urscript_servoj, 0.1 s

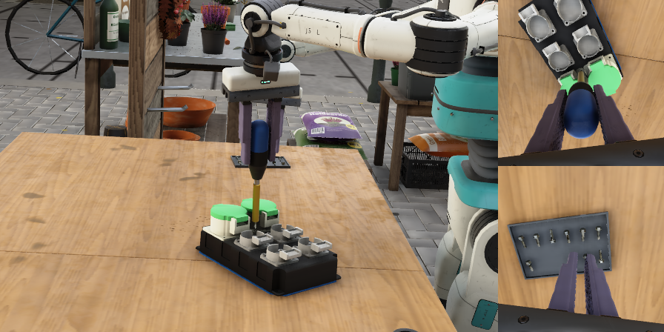R joints 59 52 -73 76 79 -75 -67, 509 -346 806, 1 10 -99, -100 0 -1, 11. L joints 80 64 -79 91 96 -87 -38, 479 338 969, 0 -20 -98, 90 42 -9, 36. Torso joints 409. Base. Camera 337 1789 1363, 10 -96 -27, -99 -12 6
servoj([1.0268, 0.8994, -1.2709, 1.3342, 1.3702, -1.3152, -1.1754]) # right
rq_move(233) # right
servoj([1.4036, 1.1094, -1.3781, 1.5948, 1.6802, -1.5240, -0.6564]) # left
rq_move(183) # left
set_torso([0.409])
set_base([0.000, 0.000, 0.0000])

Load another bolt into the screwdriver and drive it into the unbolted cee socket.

servoj([1.0369, 0.8877, -1.2917, 1.3005, 1.3394, -1.3297, -1.2991]) # right
servoj([1.4050, 1.1100, -1.3770, 1.5950, 1.6817, -1.5258, -0.6565]) # left
rq_move(254) # left
